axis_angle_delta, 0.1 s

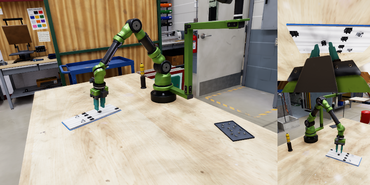R 425 -18 46, 9 -18 -98, 90 44 0, 34. Camera 621 1013 473, -38 -86 -33, -90 43 -8

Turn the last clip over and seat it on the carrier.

position: 0.0 0.0 -0.3; rotation: 0.89 0.45 0.05 10.2
